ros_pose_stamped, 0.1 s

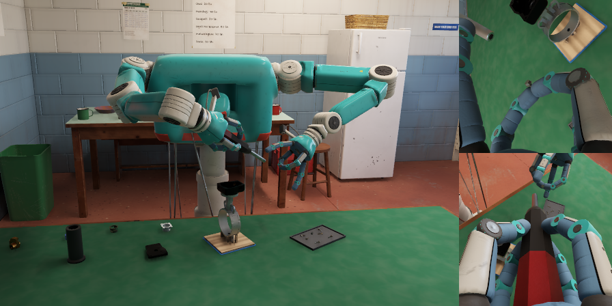R 482 36 330, -55 66 -51, 82 34 -45, 21, tips 0 -16 123, 17 0 123, 0 18 123, -17 0 122. L 379 190 218, 40 -72 -57, -91 -37 -17, 0, tips 0 4 111, 76 0 122, 0 -4 111, -75 0 122. Base. Camera 1522 -62 587, -96 8 -27, 8 100 1
right_pose: {position: {x: 0.4823, y: 0.0362, z: 0.3302}, orientation: {x: -0.569, y: -0.656, z: -0.078, w: 0.489}}
right_gripper: {position: 0.0209}
right_thumb: {thumb_x: 0.0000, thumb_y: -0.0162, thumb_z: 0.1228}
right_index: {index_x: 0.0172, index_y: 0.0000, index_z: 0.1229}
right_middle: {middle_x: 0.0000, middle_y: 0.0181, middle_z: 0.1230}
right_ring: {ring_x: -0.0173, ring_y: 0.0000, ring_z: 0.1224}
left_pose: {position: {x: 0.3788, y: 0.1905, z: 0.2177}, orientation: {x: 0.713, y: -0.525, z: 0.422, w: 0.194}}
left_gripper: {position: 0.0000}
left_thumb: {thumb_x: 0.0000, thumb_y: 0.0038, thumb_z: 0.1110}
left_index: {index_x: 0.0755, index_y: 0.0000, index_z: 0.1216}
left_middle: {middle_x: 0.0000, middle_y: -0.0045, middle_z: 0.1111}
left_ring: {ring_x: -0.0750, ring_y: 0.0000, ring_z: 0.1219}
base: {forward: 0.0000, left: 0.0000, turn_left: 0.000}

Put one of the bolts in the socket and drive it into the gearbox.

right_pose: {position: {x: 0.4784, y: 0.0491, z: 0.3355}, orientation: {x: -0.600, y: -0.645, z: -0.062, w: 0.470}}
right_gripper: {position: 0.0063}
right_thumb: {thumb_x: 0.0010, thumb_y: 0.0048, thumb_z: 0.1108}
right_index: {index_x: -0.0148, index_y: 0.0020, index_z: 0.1009}
right_middle: {middle_x: 0.0040, middle_y: -0.0138, middle_z: 0.1020}
right_ring: {ring_x: 0.0107, ring_y: 0.0020, ring_z: 0.1044}
left_pose: {position: {x: 0.3787, y: 0.1905, z: 0.2178}, orientation: {x: 0.713, y: -0.525, z: 0.422, w: 0.195}}
left_thumb: {thumb_x: 0.0000, thumb_y: -0.0041, thumb_z: 0.1040}
left_index: {index_x: 0.0756, index_y: 0.0000, index_z: 0.1215}
left_middle: {middle_x: 0.0000, middle_y: 0.0081, middle_z: 0.1005}
left_ring: {ring_x: -0.0754, ring_y: 0.0000, ring_z: 0.1219}
